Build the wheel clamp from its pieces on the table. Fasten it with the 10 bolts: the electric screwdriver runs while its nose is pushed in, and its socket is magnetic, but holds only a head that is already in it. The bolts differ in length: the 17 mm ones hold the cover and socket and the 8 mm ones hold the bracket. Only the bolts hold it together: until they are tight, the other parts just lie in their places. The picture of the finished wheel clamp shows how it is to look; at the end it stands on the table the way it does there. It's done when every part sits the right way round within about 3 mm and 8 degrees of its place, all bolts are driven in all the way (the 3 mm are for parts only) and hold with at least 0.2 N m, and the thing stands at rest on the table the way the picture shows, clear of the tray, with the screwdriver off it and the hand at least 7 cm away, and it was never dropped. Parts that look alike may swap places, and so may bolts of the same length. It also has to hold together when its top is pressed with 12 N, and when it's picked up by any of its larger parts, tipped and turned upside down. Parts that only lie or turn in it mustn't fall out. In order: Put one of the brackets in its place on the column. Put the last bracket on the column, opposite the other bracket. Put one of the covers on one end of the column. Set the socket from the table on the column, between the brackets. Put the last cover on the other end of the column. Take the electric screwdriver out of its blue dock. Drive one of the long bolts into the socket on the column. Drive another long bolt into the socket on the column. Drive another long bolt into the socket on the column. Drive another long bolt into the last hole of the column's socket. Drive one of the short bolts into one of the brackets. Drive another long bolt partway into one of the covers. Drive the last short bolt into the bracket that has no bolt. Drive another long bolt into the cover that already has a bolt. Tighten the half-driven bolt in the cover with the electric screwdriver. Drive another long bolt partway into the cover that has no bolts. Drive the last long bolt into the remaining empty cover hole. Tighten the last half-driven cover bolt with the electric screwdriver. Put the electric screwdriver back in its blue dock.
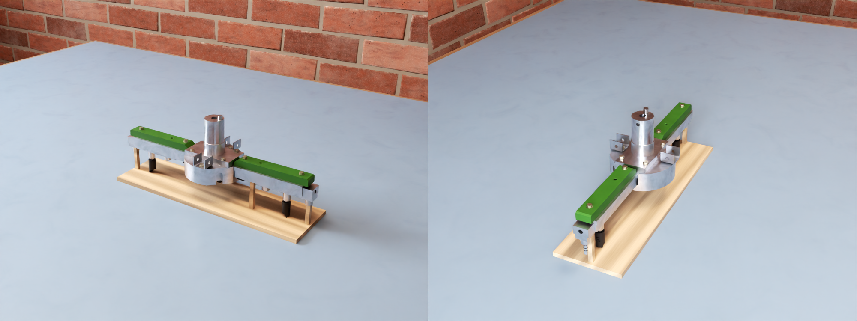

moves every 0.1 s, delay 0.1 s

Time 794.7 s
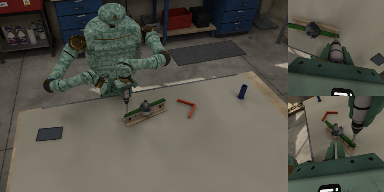C542 R460742525583556500500499400009e349738539 L470734507501600501414501449036e524695552

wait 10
L499499501
L499499502
L499500503
L499500503
hold
L499500500
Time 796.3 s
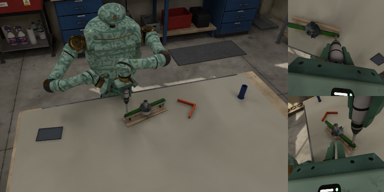C542 R460741525583556500500499400009e349737539 L470734508501600500414501449036e524695553

L500499499
L501499500
L502499502
L501499502
L500499501
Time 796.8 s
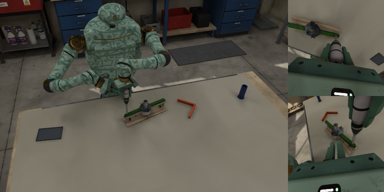C542 R460742525583556500500499400009e349738539 L470734508500600501414500449036e524696553

L499499500
hold
hold
hold
hold
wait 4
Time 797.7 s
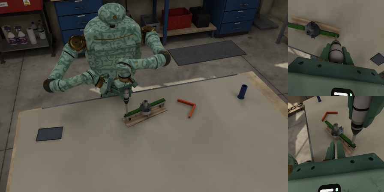C542 R460742525583556500500499400009e349738539 L469734508500600501414501449036e524696553

hold
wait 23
L500500501
L500502501
L500504501
hold
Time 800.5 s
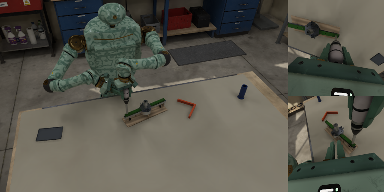C542 R460741525583556500500499400009e349737539 L469734508500600500414500449036e524696553

hold
hold
hold
hold
hold
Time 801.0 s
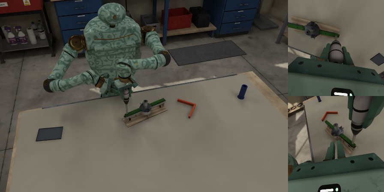C542 R460741525583556500500499400009e349738539 L469734508500600500414500449036e524696553

Le502497501
L500503501
hold
L500503501
hold
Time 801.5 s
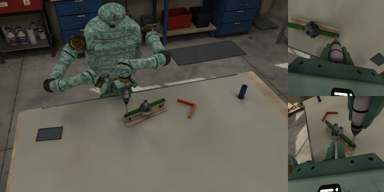C542 R460741525583556500500499400009e349737539 L469734508500600500414500449036e524695553

L500503500
hold
L500503501
L500504501
hold
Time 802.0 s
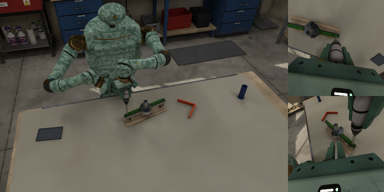C542 R460741525583556500500499400009e349737539 L469735508501600500414501449036e524695553

hold
hold
hold
hold
hold
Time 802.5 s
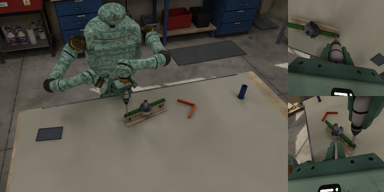C542 R460741525583556500500499400009e349737539 L469735508501600500414501449036e524695553

hold
L500504501
hold
hold
hold
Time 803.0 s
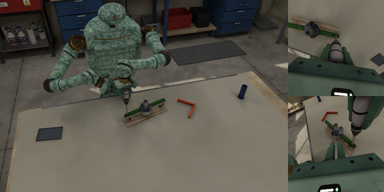C542 R460741525583556500500499400009e349737539 L469735508501600500414501449036e524695553

hold
hold
hold
L501504500
hold
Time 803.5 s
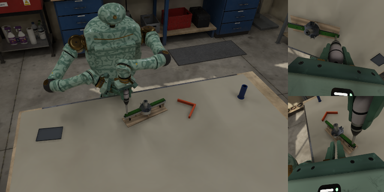C542 R460741525583556500500499400009e349737539 L469735508501600500414501449036e524696553

hold
L500503501
hold
hold
hold
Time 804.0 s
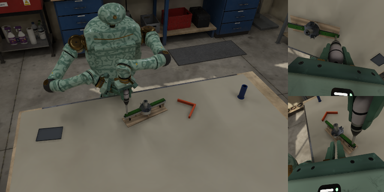C542 R460741525583556500500499400009e349737539 L469735508500600500414500449036e524696553

L500504500
hold
hold
hold
hold
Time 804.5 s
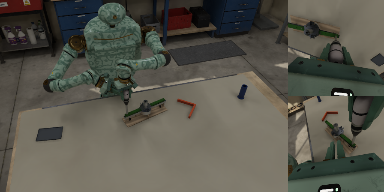C542 R460741525583556499500499400009e349737539 L469736508501600500414501449036e524696553

hold
hold
hold
hold
L500504501
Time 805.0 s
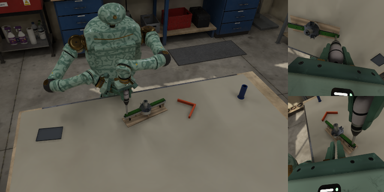C542 R460741525583556500500499400009e349737539 L469736508501600500414501449036e524696553

hold
hold
hold
hold
hold
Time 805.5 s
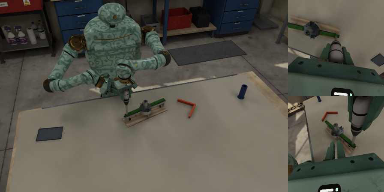C542 R460741525583556500500499400009e349737539 L469736508501600500414501449036e524696553

hold
hold
hold
L501504501
hold
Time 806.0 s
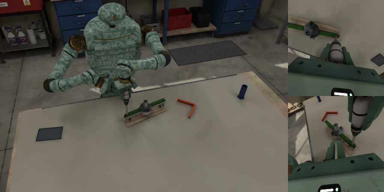C542 R460741525583556500500499400009e349737539 L469736508501600500414501449036e524696553

hold
L500503500
hold
L500504501
hold
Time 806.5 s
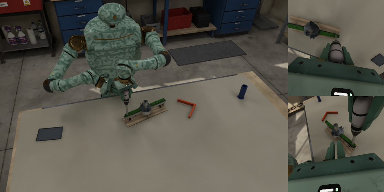C542 R460741525583556500500499400009e349737539 L469736508500600500414501449036e524696553

hold
L500503500500501500500
hold
L500504501
hold
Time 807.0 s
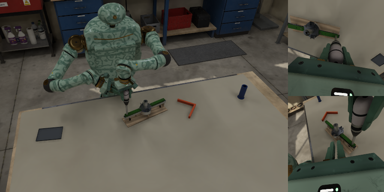C542 R460741525583556499500499400009e349737539 L469736508500600500414501449036e524696553

hold
hold
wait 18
L501502500500496500500
L501499501500493500500
L501489501500494500500
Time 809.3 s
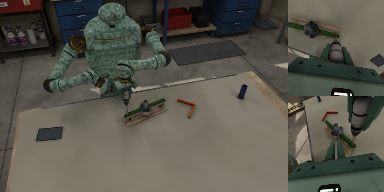C542 R460741525583556499500499400009e349737539 L469736508500600500416500446036e524696553

L501480502
L506480505
L512487508500501500500
L526494514500503500500
L537496520501504500500
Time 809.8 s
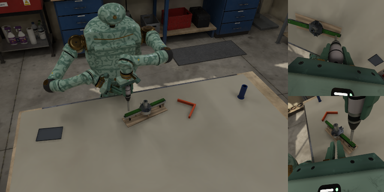C542 R460741525583556500500499400009e349737539 L472730510500600500417500444036e527691554

L537501522501504500500
L528505518501503500500
L515507511
L506506505
L502503502500500500500
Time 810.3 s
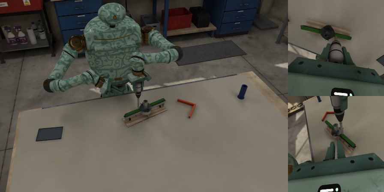C542 R460741525583556500500499400009e349737539 L487731518500600501415500448036e543692561

hold
hold
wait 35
L499499500
L499500501
L500501501
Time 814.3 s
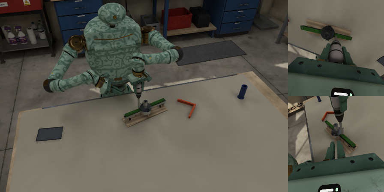C542 R460741525583556500500499400009e349737539 L487732518500600500415500448036e544693562

L500501501
L500501501
hold
L500500501
L500501501
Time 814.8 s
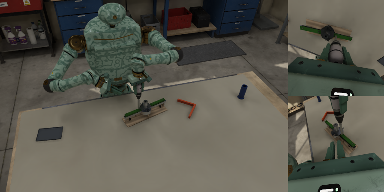C542 R460742525583556500500499400009e349737539 L487733518500600500415500448036e544694562

L500501501
L500498501
hold
hold
hold
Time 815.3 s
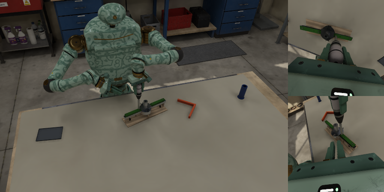C542 R460742525583556500500499400009e349737539 L488734519500600500414500448036e544694562

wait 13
L499499500
L499500499
hold
L499500499
L501500500
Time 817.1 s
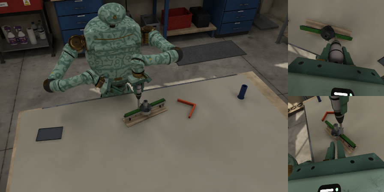C542 R460741525583556500500499400009e349737539 L487734518500600501415501448036e543694561

L502500501
L501500502
L499500502
hold
hold
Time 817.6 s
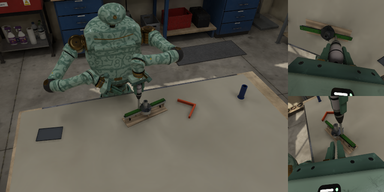C542 R460741525583556500500499400009e349737539 L488734519500600500415500448036e544695562

hold
hold
hold
hold
hold
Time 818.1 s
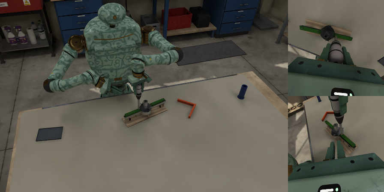C542 R460741525583556500500499400009e349737539 L487734519500600500415500448036e544695562

hold
hold
hold
hold
hold
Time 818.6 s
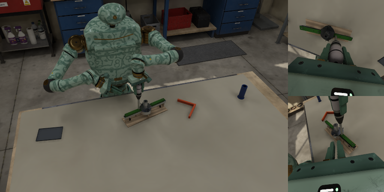C542 R460741525583556500500499400009e349737539 L487734519500600500415500448036e544695562

hold
hold
hold
hold
hold
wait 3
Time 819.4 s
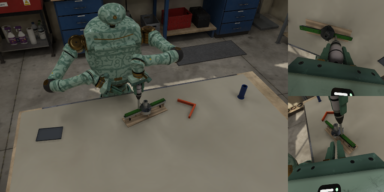C542 R460742525583556500500499400009e349737539 L487734519500600500415500448036e544695562

hold
hold
hold
hold
hold
hold
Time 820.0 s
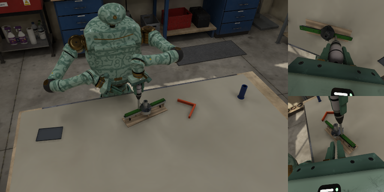C542 R460742525583556500500499400009e349737539 L487734519500600500415500448036e544695562

hold
hold
hold
hold
hold
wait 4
